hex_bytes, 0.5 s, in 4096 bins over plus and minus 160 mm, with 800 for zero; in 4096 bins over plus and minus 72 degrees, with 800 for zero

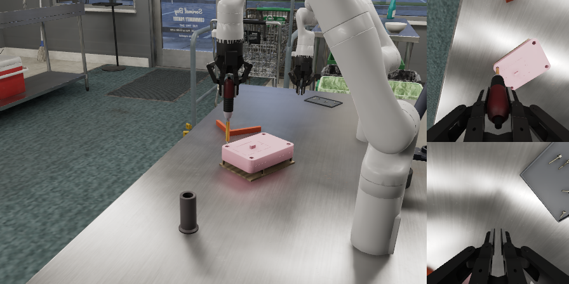R 388 497 1778, -5 98 -17, 100 5 -3, 10. L 47 328 1175, 0 100 3, 100 0 7, 29. Camera 579, 0 39 92, 100 0 0

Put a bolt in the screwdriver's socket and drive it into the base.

B15A3E7D67FF89DB4BE1F801800800800800800FFF
